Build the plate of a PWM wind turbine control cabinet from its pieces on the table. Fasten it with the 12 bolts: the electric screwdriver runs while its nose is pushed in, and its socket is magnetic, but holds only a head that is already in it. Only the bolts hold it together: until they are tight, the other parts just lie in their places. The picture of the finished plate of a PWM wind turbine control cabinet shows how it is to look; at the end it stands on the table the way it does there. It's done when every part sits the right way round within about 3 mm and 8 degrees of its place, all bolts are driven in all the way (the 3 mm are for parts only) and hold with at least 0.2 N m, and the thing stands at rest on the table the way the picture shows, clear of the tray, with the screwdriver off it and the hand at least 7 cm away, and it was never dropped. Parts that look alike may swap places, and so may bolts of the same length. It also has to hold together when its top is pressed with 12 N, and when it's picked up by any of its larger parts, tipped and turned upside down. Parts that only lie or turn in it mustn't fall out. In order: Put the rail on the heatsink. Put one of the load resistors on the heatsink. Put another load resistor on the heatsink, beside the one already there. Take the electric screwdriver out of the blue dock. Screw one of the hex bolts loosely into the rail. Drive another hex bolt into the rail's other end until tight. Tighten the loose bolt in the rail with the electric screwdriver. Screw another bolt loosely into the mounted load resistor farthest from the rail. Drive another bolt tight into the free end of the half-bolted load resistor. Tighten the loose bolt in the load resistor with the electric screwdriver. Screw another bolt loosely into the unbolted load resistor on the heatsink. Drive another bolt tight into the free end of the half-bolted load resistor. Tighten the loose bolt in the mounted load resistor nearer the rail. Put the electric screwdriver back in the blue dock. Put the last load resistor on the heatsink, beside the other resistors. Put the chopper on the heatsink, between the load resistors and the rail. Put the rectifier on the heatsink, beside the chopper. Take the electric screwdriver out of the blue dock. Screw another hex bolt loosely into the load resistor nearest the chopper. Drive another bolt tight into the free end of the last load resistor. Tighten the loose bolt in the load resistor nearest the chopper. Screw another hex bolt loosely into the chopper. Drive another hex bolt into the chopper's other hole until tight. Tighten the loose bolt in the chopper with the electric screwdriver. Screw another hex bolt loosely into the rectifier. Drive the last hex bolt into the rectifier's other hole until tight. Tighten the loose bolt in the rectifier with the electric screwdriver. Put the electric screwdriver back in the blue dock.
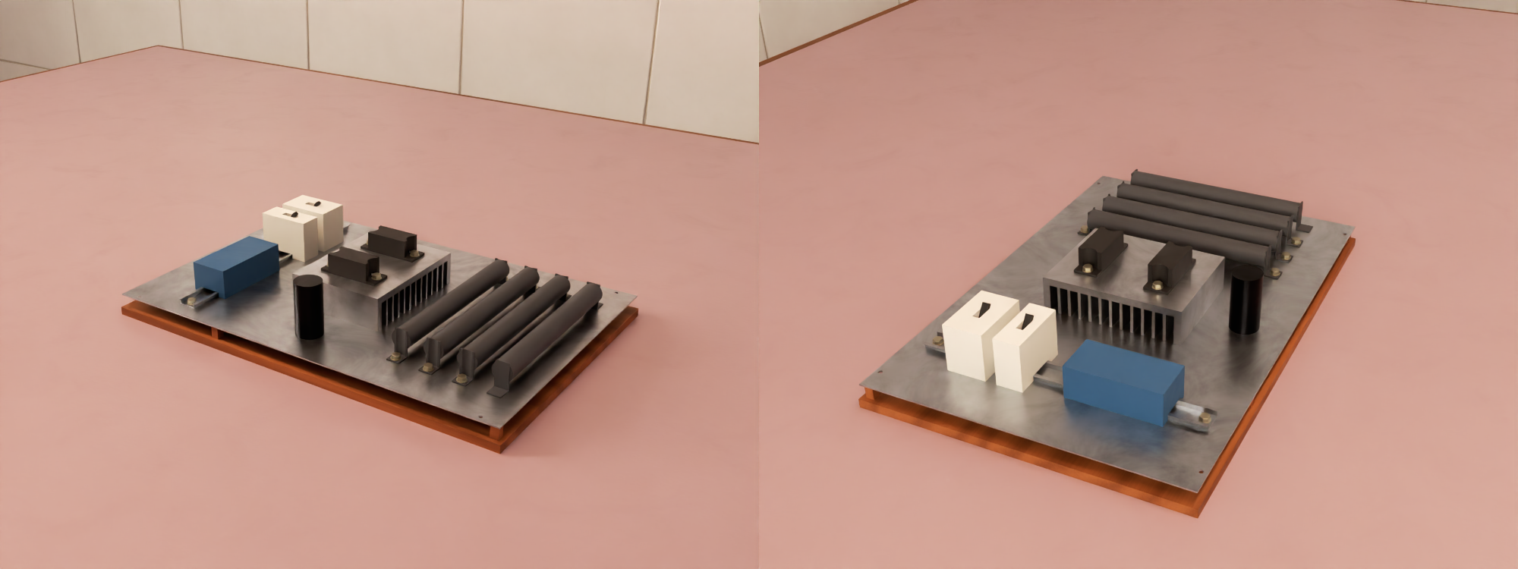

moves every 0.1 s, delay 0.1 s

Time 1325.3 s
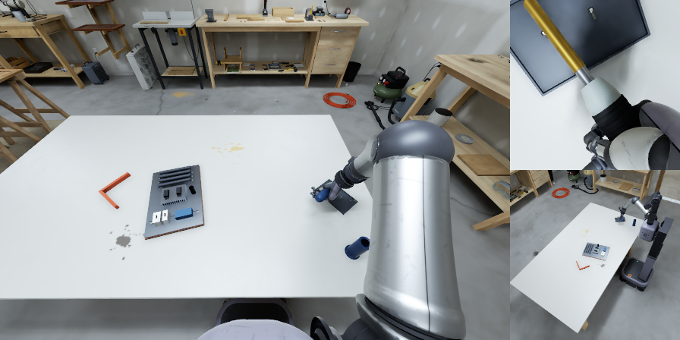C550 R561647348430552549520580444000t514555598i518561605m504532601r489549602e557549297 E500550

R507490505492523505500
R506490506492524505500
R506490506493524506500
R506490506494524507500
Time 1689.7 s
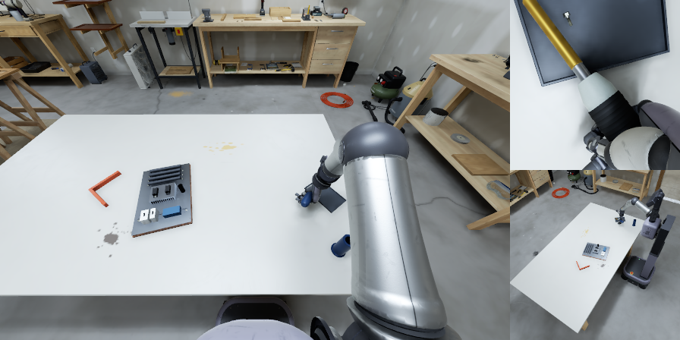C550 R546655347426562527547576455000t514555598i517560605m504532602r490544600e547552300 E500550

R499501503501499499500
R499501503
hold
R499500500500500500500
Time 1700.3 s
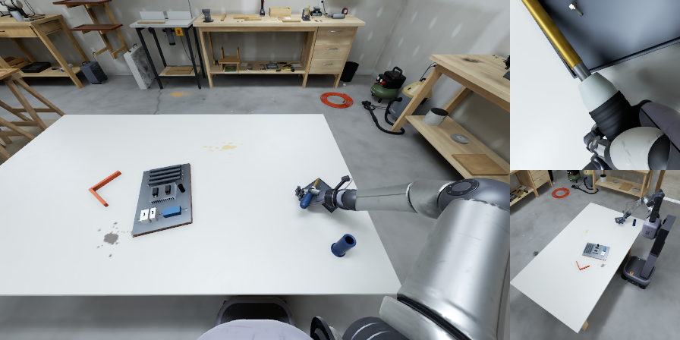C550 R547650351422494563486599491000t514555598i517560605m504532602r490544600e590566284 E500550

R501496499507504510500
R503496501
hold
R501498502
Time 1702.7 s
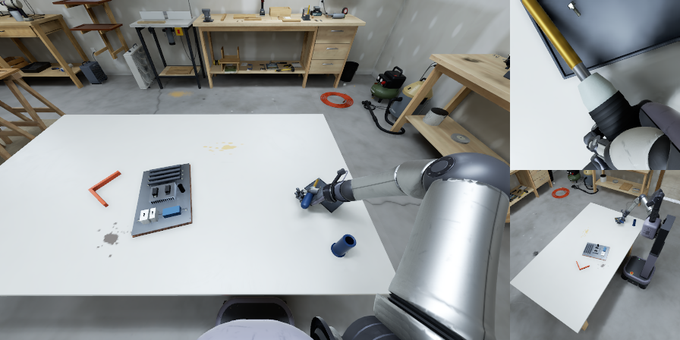C550 R546651349417518554505597477000t514556598i517561605m504532601r490544600e579556290 E500550

R499503497487491482500
R500503497487491481500t502513492
R500503497487491481500t503515491
R500503497488492482500
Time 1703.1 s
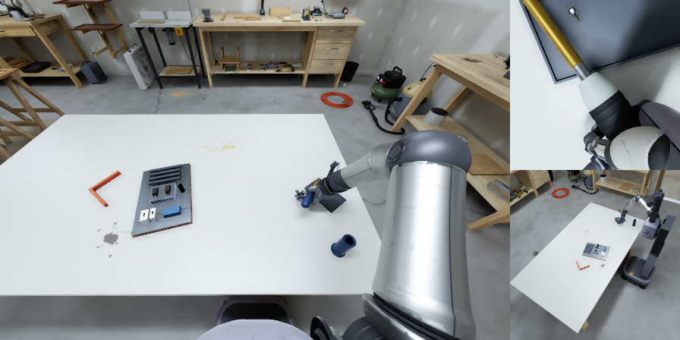C550 R546653348418540541527590465000t514554599i517560605m504532601r490544600e563552297 E500550

R499502497489493484500t503513491
R499501497491494488500t503514491
R499501499495496492500
R499502501t502511493
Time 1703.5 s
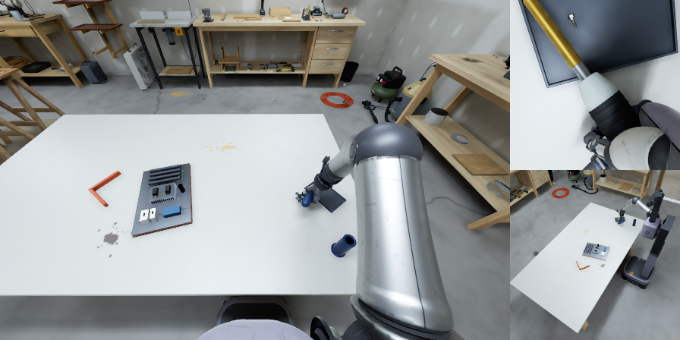C550 R546655347424559529545578457000t515556598i517561605m504532601r490544600e550552300 E500550

R501502503
R502501503
hold
R501498501
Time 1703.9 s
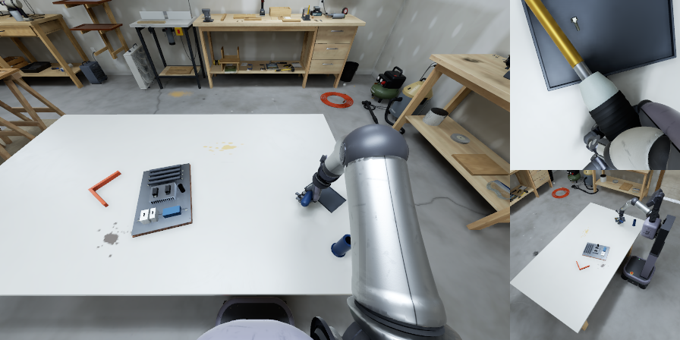C550 R546656348426562526548576456000t514556598i517561605m504532601r490544600e548553301 E500550

R500498502504502504500
R499498502508505508500
R499497503511506512500
R499497503512507514500
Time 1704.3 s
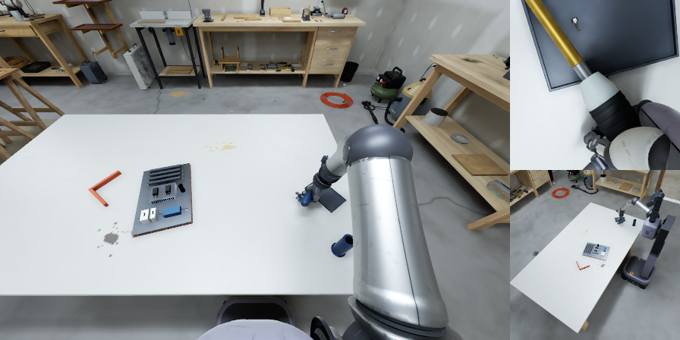C550 R547656349425559530545579458000t514556598i517561605m504532601r490544600e550553301 E500550

R500496503512507515500
R499496502512507515500
R499495501512507516500t501511493
R499495501511506515500
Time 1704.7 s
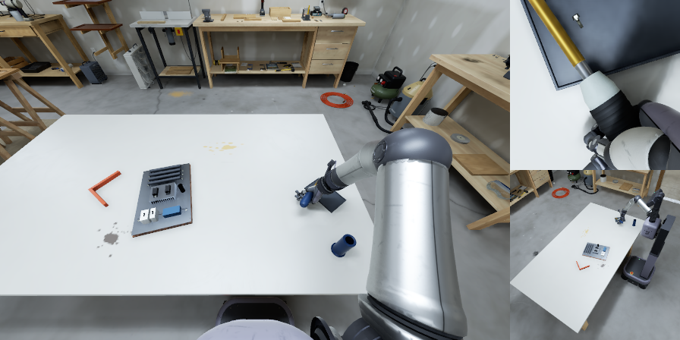C550 R546655350420542543529590466000t514556598i517561605m504532601r490544600e563553297 E500550

R498495500508504511500
R497496498505502506500
R496496498504502505500
R497496499504502506500t502511494
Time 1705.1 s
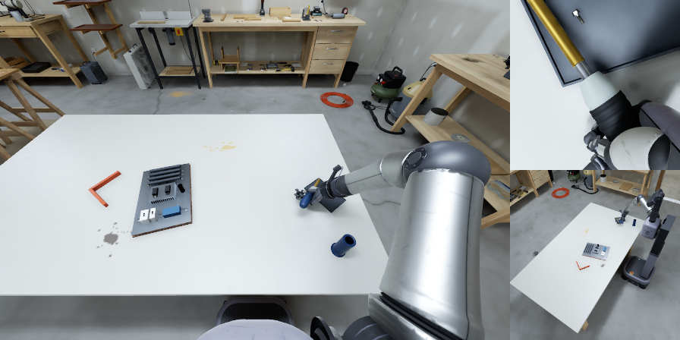C550 R546653350418526551514595474000t514556598i517561605m504532601r490544600e573555293 E500550

R500496501503502506500
R503497501t502512493
R502498501t502514491
hold
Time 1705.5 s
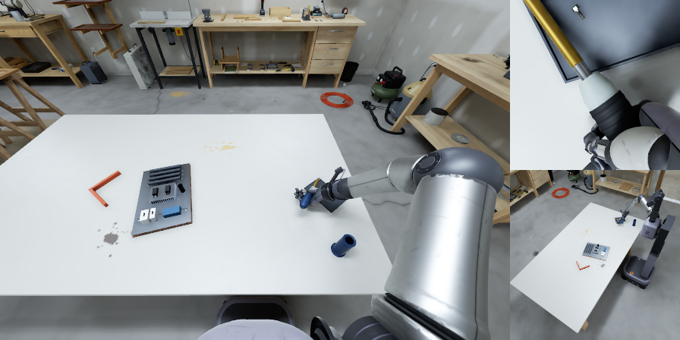C550 R546652350418519554508597477000t514554599i517560605m504532601r490544600e577557292 E500550

hold
Rt502512493
hold
hold
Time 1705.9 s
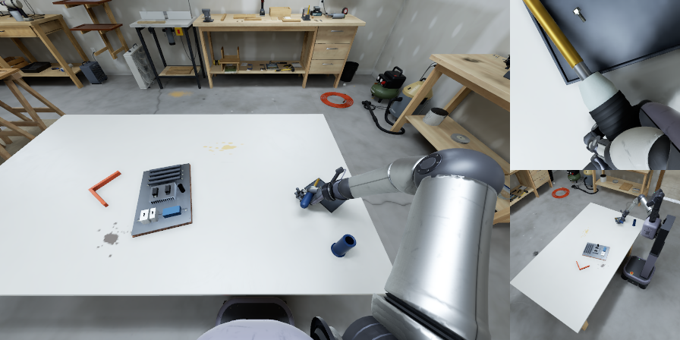C550 R546652351418519554507597477000t514555599i517560605m504532601r490544600e577557292 E500550

hold
Rt503514491m501496497
hold
Ri500494499m500496498
R499497499t502512493
R499495497t502511493
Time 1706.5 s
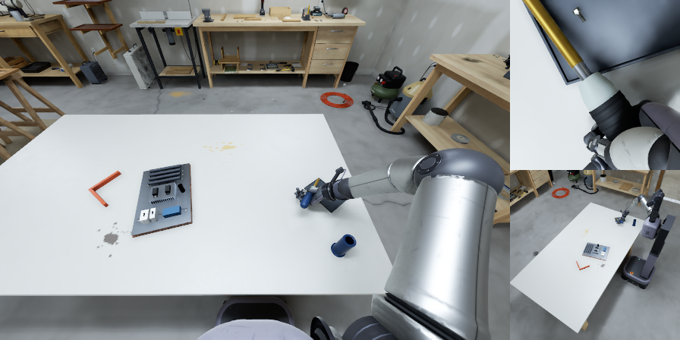C550 R546652351418519554508597477000t514556598i518561605m504532601r490544600e577557292 E500550

R499491495m501495497
R499485494t502513492
R499481493t501512493
R498482493500500499500
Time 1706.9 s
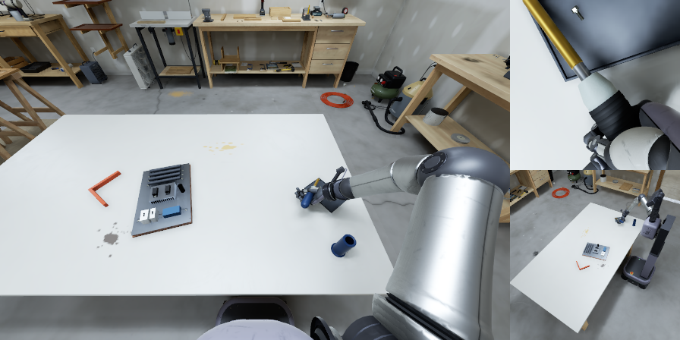C550 R546650350418519554507597477000t514556598i518561605m504532601r490544600e578555290 E500550

R498486495m500497498
R499490497500501499500t502513491
R499492499499502500500
R500490500497505501500t502513492m501495497
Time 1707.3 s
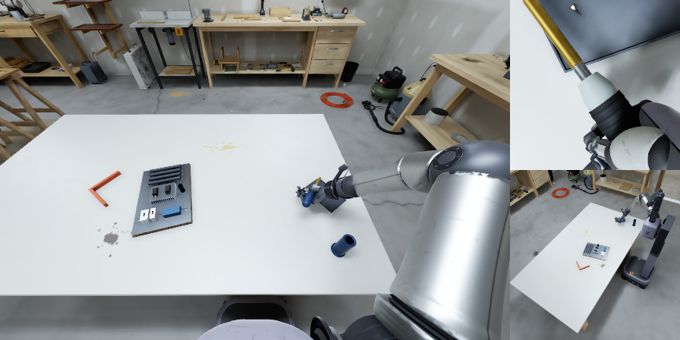C550 R546646348418519554508597477000t514555599i518560605m504532601r490544600e578551289 E500550

R501487500495508502500t502511494e499490495
R503484502492513503500
R505485503490516504500t502512492m500496498
R507486505488519505500t502514491m500497499
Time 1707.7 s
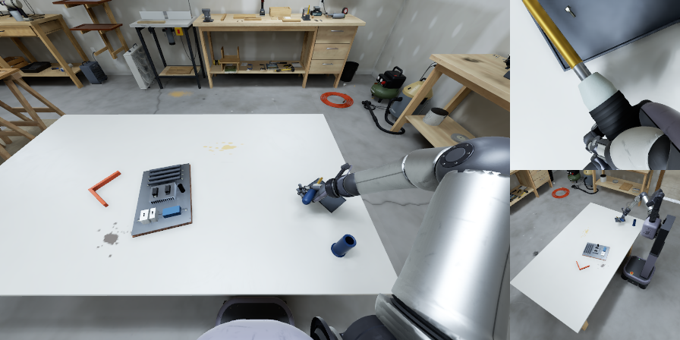C550 R547643349422520559504596473000t514554599i518560605m504532601r490544600e577548287 E500550

R508488506487520506500
R510490506487521507500t502512493m501496497
R511491506487521507500m501495496
R511490506487521507500m501495497
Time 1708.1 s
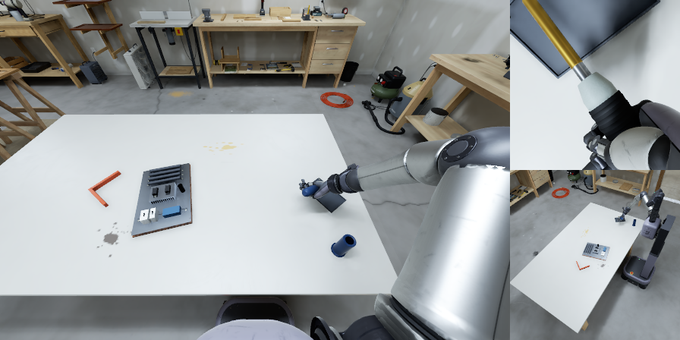C550 R550639351435524572490591460000t514555598i518561605m504532602r490544600e574544287 E500550

R510490506487521507500t502513492m500497499
R509490506488521506500t502514491
R509490506488520507500
R510490507489520508500t502513492m501495497
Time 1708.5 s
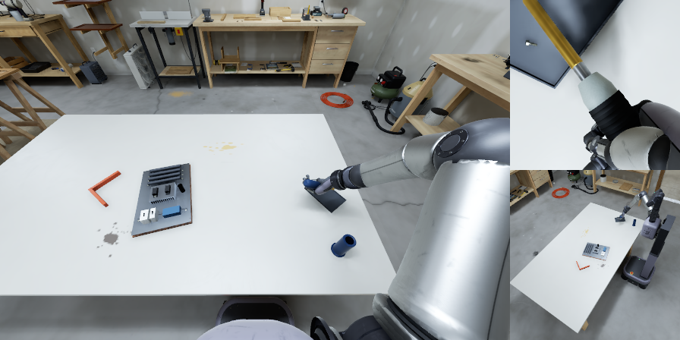C550 R554637353451530581473584452000t514555598i518561605m504532602r490544600e570541287 E500550

R510490507490521510500t501512493
R510491507491521511500
R510491507493521512500t502513492m501496498
R510491507494520513500t502514491
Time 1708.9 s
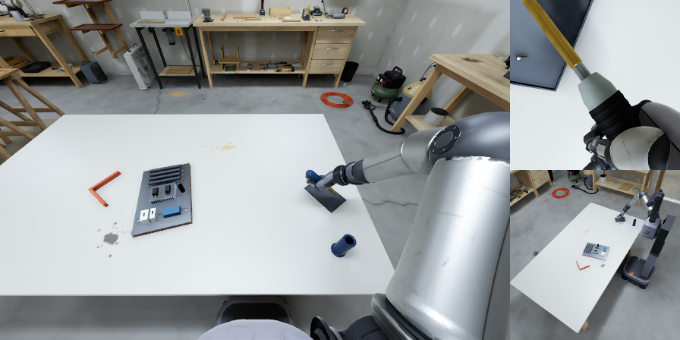C550 R558634356466536587453574452000t514554599i518560605m504532601r490544600e568539287 E500550

R510491507494520513500
R510491506494521514500
R510491506494521513500t502512493e509500494
R509491506494521513500
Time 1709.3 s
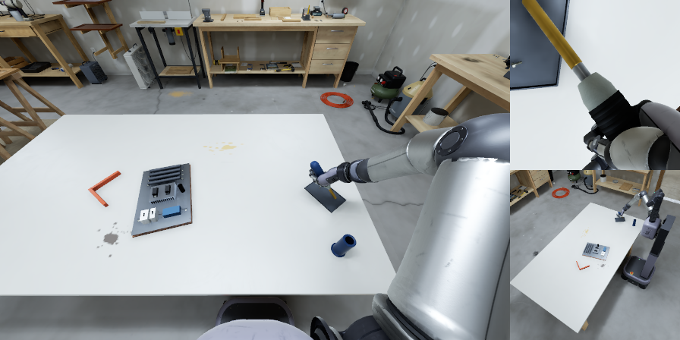C550 R562632359481538591433563460000t514556598i518561605m504532602r490544600e570539286 E500550

R510491507494520513500
R510491507495520513500t502514491
R509491507495519512500
R507493505496516511500
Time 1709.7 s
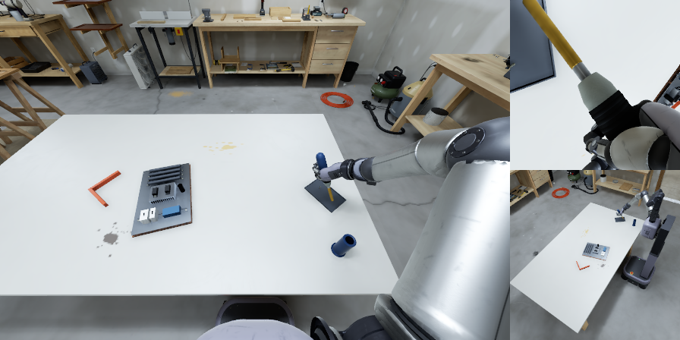C550 R566630361496542591417550474000t514554599i518560605m504532602r490544600e572539285 E500550

R505494503497512508500t503512492
R503496502498508505500t502512493
Rt502511493
hold
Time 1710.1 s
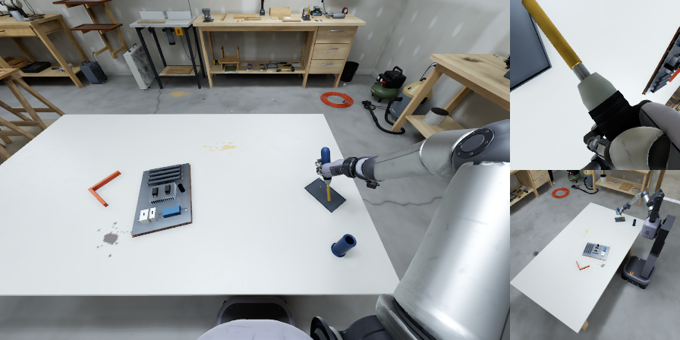C550 R568628363506545589410540485000t514556598i518560605m504532602r490544600e573539284 E500550

R499498499t503513492
Rt502512493
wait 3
Rt503514491
hold
hold
Rt502512493
Rt502511493
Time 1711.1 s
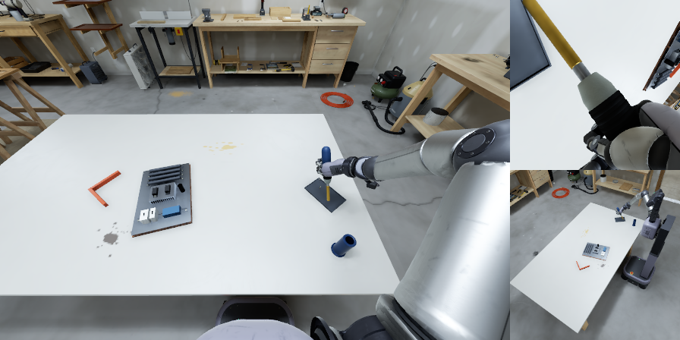C550 R569628363507546589409540487000t514556598i518561605m504532602r490544600e573539284 E500550

hold
Rt503513492
Rt502512493
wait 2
Rt503513491
Rt503514491
Rt502513492
Rt502511494
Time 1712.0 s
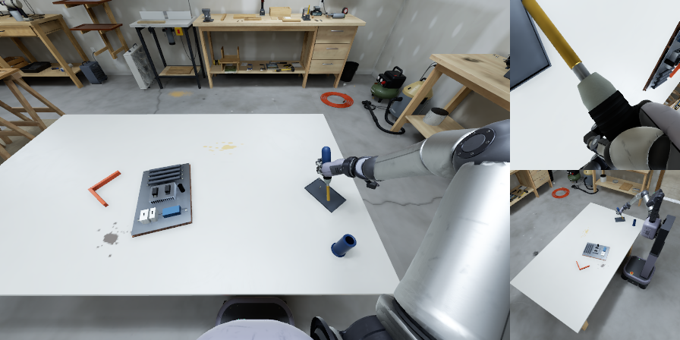C550 R569628363507546589409540487000t514555598i518561605m504532602r490544600e573539284 E500550

Rt502511493
Rt503513492
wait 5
Rm501496497
hold
hold
R500498499499499501500
R501499500499498501500
R504499501499494500500m500497499
R507499503500491500500
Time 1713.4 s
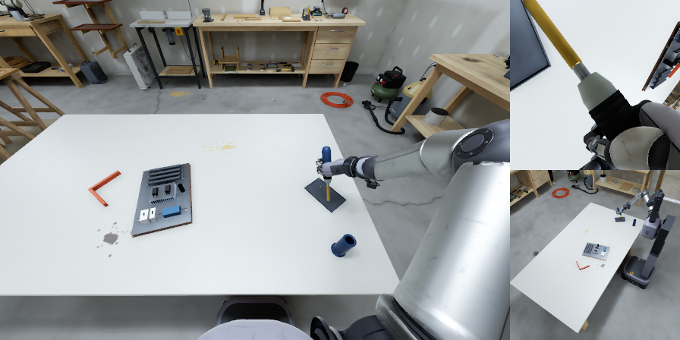C550 R569628363506546589409539486000t514555598i518560605m504531601r490544600e573539284 E500550

R509499503500490500500
R509499503500491500500m501496497
R506498501499493500500t502513492m501495497
hold
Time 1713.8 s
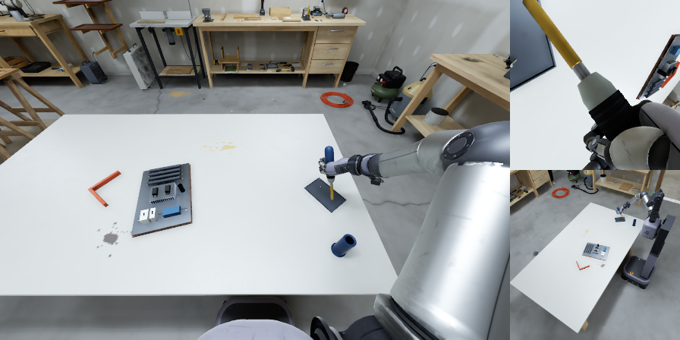C550 R571628364497546589411539477000t515555598i518560605m504532602r490544600e573542286 E500550

Rm500497498
R500498499
hold
Rm501496498
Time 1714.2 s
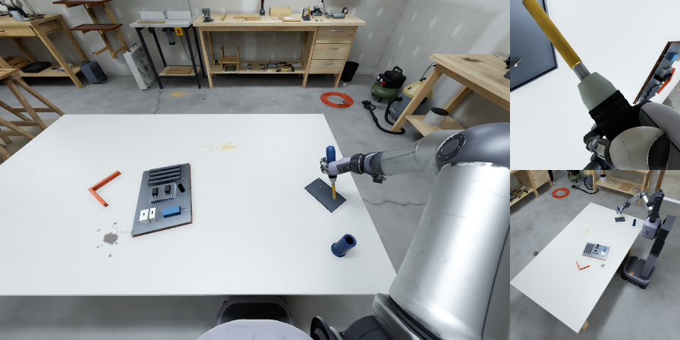C550 R572628364494547588412539474000t514555598i518560605m504532601r490544600e573543287 E500550

hold
hold
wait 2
Rm500497498
hold
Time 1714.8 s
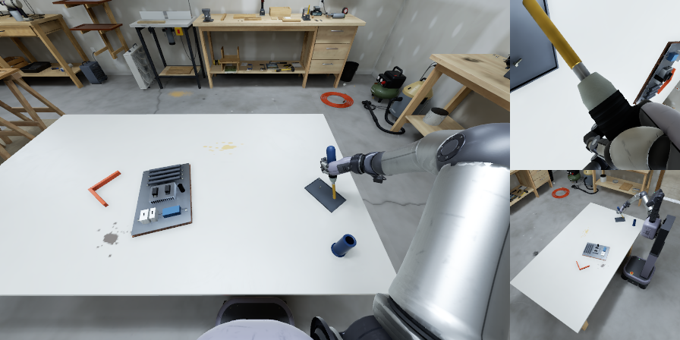C550 R572628364494546588412539474000t514555598i518560605m504532601r490544600e573543287 E500550

hold
Rm501496498
hold
hold
hold
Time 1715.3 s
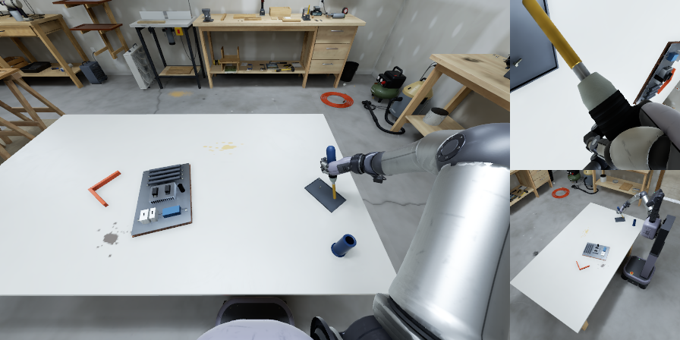C550 R572628364494546588412539474000t514555598i518560605m504532601r490544600e573543287 E500550

Rt502513492
hold
Rm500497498
R499498499500500500500
hold
R499498501501500501500m501496498
R501499506504500504500
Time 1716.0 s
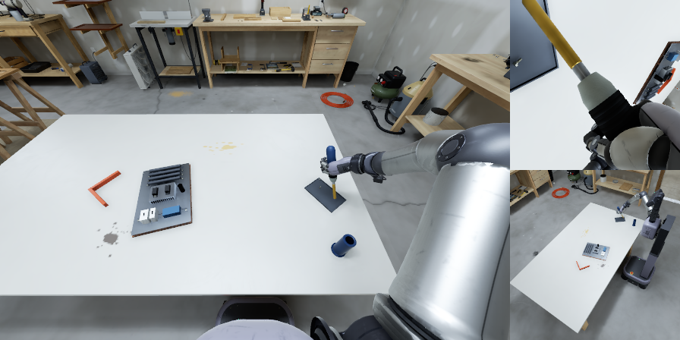C550 R572628364494546588412539474000t514555598i518560605m504532601r490544600e573543287 E500550

R502500513508500507500
R504500521513500510500
R506500527517500512500
R507500531519500514500
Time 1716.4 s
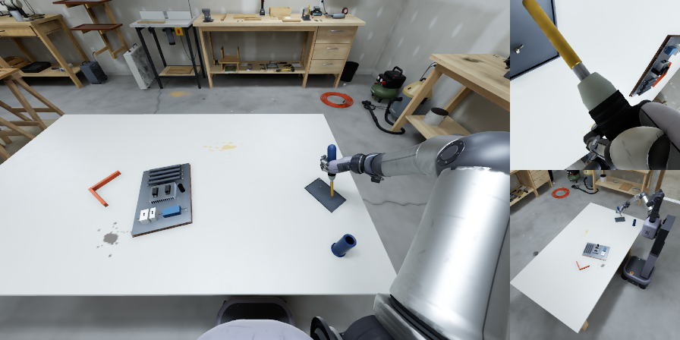C550 R573628368491539592409535476000t514555598i518560605m504532601r490544600e576547288 E500550

R508500532520500515500
R507499528518500513500
R506498521515500511500
R503498513
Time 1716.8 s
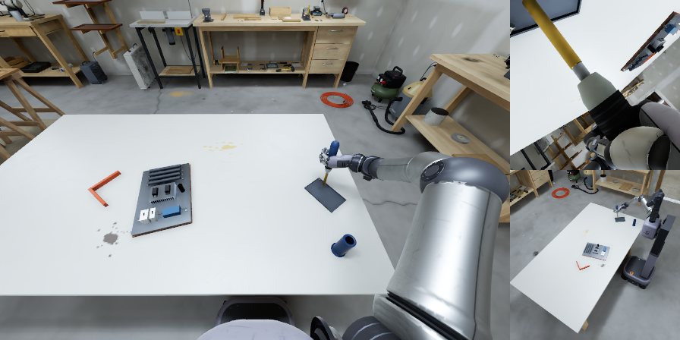C550 R575628379486518597405525482000t514555598i518560605m504532601r490544600e581562290 E500550

R501497506506501504500
hold
R499498500501500501500
hold
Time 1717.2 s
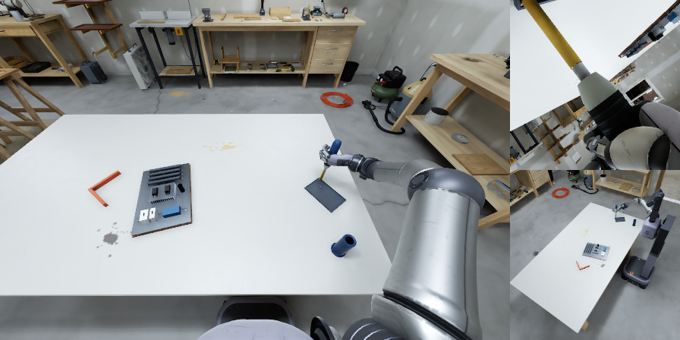C550 R576628382486508599403520485000t514555598i518560605m504532601r490544600e582568291 E500550

hold
hold
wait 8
R499499499
R499500499
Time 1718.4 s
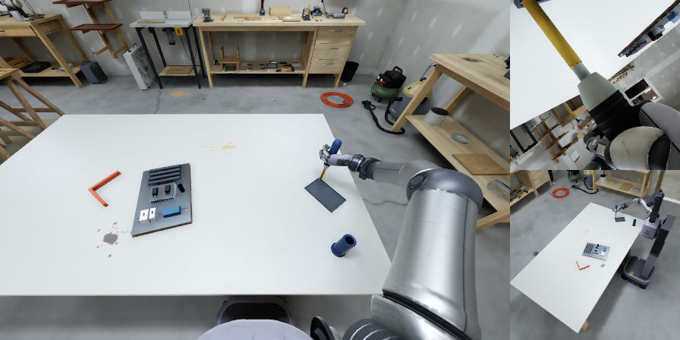C550 R576628382485508599403520484000t514555598i518560605m504532601r490544600e582569291 E500550

R499501498
R499501498
R499501498
R499501499
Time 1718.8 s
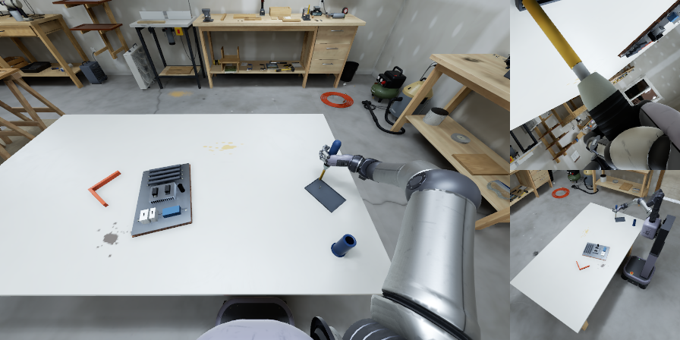C550 R576629382485508599403520484000t514555598i518560605m504532601r490544600e582569292 E500550

hold
R498501498
R498501497
R497501494
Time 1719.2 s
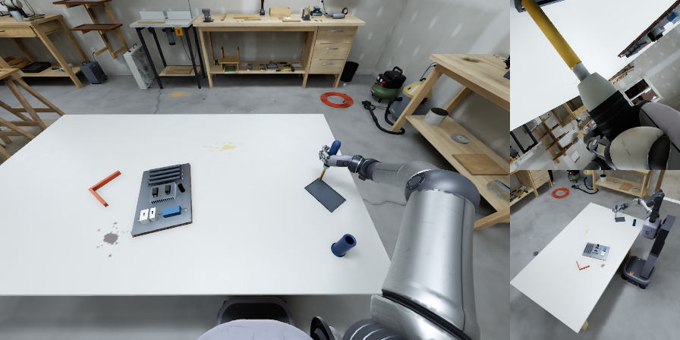C550 R576629382485508599403520484000t514555598i518560605m504532601r490544600e582570292 E500550

R496500491500501500500
R496500490500504500500
R497500490500509500500
R499500492500515500500e513486486
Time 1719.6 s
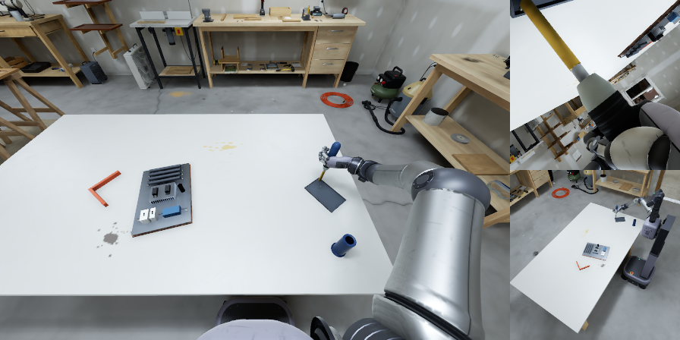C550 R575629380488508599403520486000t514555598i518560605m504532601r490544600e583567291 E500550

R500500494500520500500
R501500496500523500500
R501500496500524500500
R500500496499524500500
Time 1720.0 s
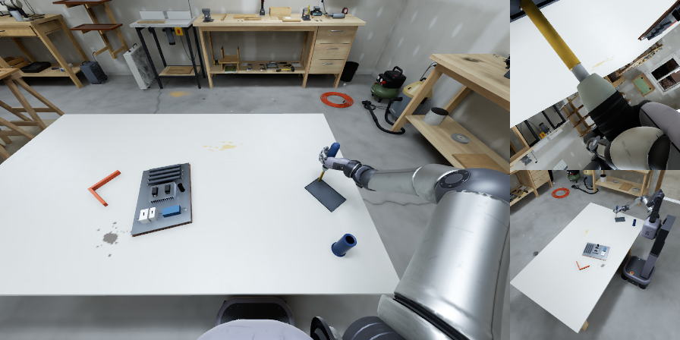C550 R576628379509507599402520508000t514555598i518560605m504532602r490544600e587562286 E500550

R500500495499524500500
R500500495499524500500
R500500494499525500500
R500500494499525500500e494494505
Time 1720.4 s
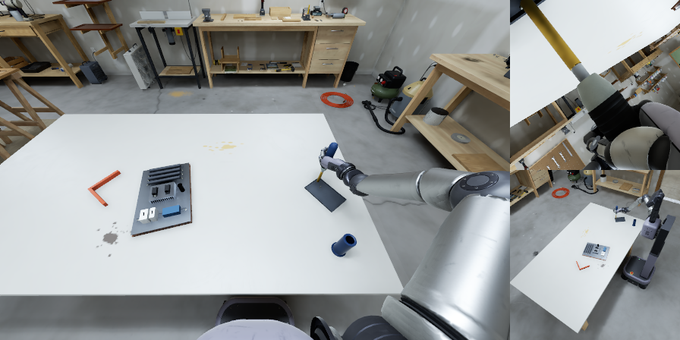C550 R577628378535508593408520533000t514555598i518560605m504532602r490544600e589560283 E500550

R500500494500525500500
R501500496500521499500m500497498
R502500499500515499500
R503500503499509500500
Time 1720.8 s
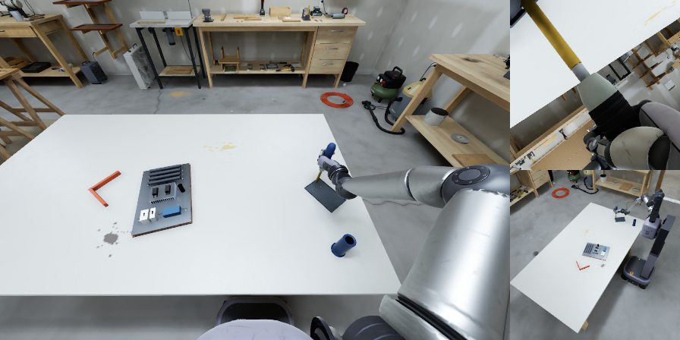C550 R578629376557508582419520555000t514555598i518560605m504532601r490544600e587559285 E500550

R504500506i499494499
R505500507500502500500
R505500507m500496498
R505499506
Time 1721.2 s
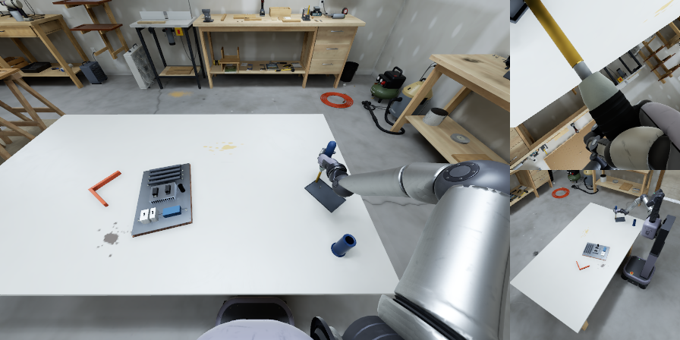C550 R580629378562509578422520559000t514555598i517561605m504532602r490544600e585559287 E500550

R505499505
R505499504
R504499503
hold
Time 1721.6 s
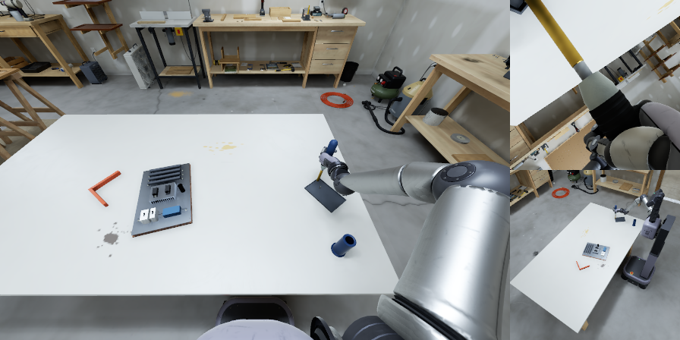C550 R582629379562509578422520559000t514555598i517561605m504533602r490544600e584559287 E500550

hold
hold
hold
hold
hold
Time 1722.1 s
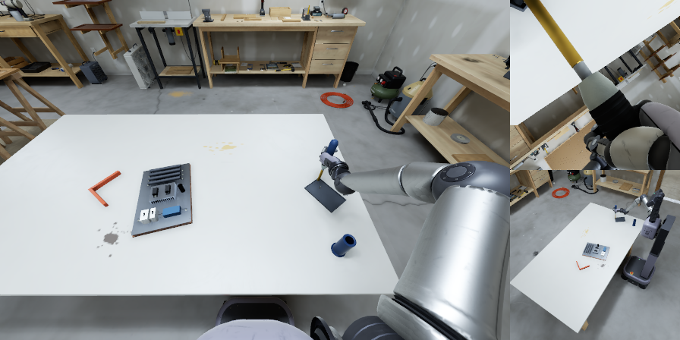C550 R582629380562509578422520559000t514555598i517561605m504533602r490544600e584559287 E500550

hold
hold
hold
Rm501495497
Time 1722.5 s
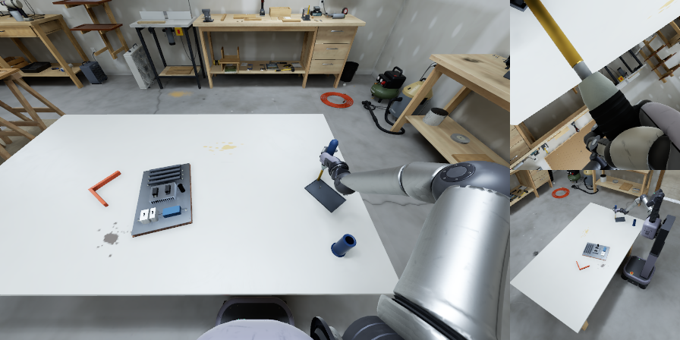C550 R582629380562509578422520559000t514555598i517561605m504533602r490544600e584559287 E500550

hold
hold
R499498499
R499497499
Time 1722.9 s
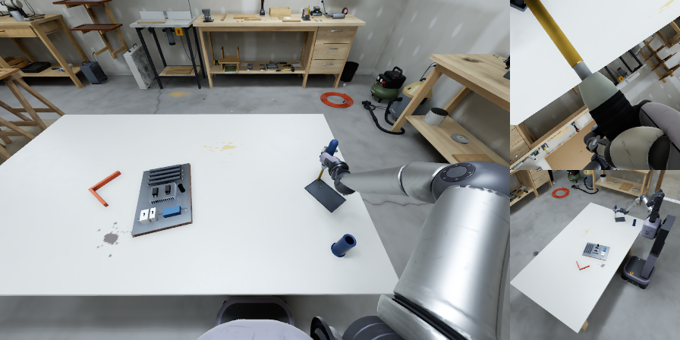C550 R582629380562509578422520559000t514555598i517561605m504532601r490544600e584559287 E500550

R499495498500500500500
R498493497m501496498
R497490497
R497490497
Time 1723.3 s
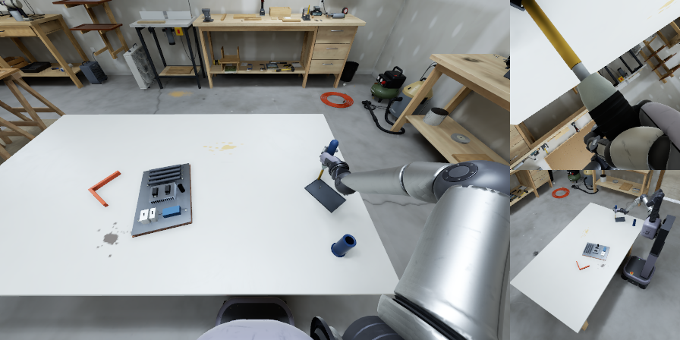C550 R582629379562509578422521559000t514555598i517561605m504532601r490544600e584559287 E500550

R498492497
hold
hold
hold
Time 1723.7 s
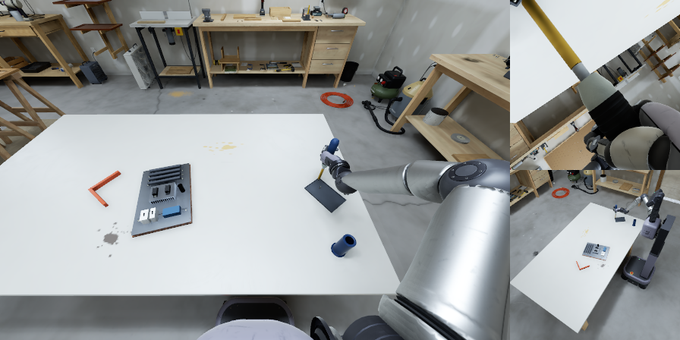C550 R582626378562508578422520559000t514555598i517561605m504532602r490544600e585557286 E500550

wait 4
Re489494506
Re480489511
Re472486515
Re474488514
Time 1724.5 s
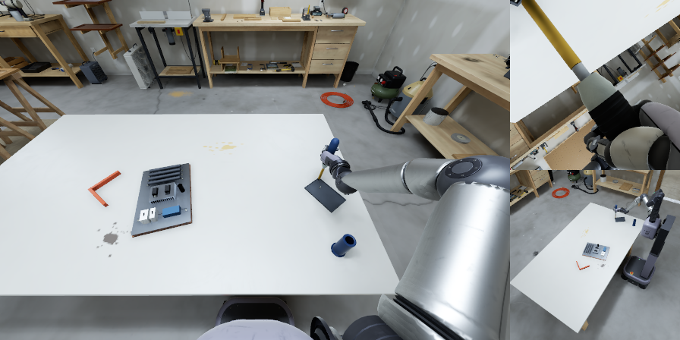C550 R582626378562508578422520559000t514555598i517561605m504532602r490544600e582555287 E500550

hold
hold
hold
R499498499
